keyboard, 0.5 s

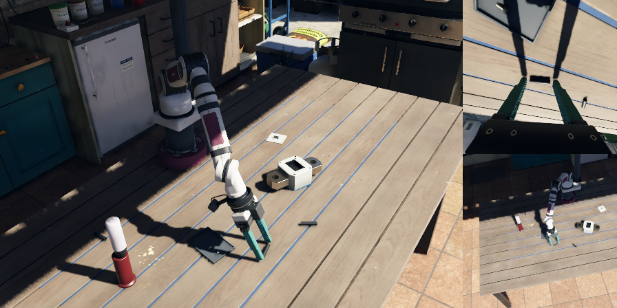R 47 840 813, 35 92 -15, 38 0 92, 55. Camera 860, -2 56 83, 100 4 0

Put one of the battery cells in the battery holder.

> x18
